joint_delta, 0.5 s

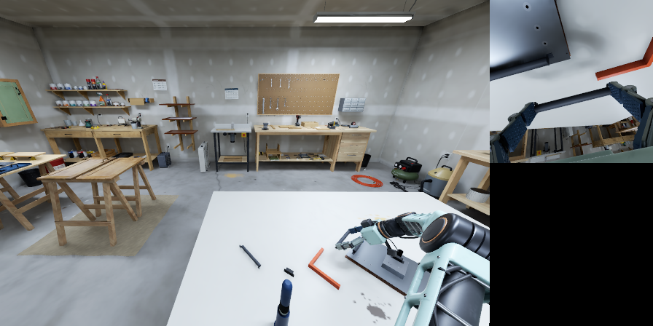R joints 55 61 16 65 31 56 76, 609 -345 84, 49 39 -78, -63 78 -1, 134. Torso joints 305. Base. Camera 13 135 719, 93 0 -37, 0 -100 0

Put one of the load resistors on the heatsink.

R501499500501500500499492 B498428500
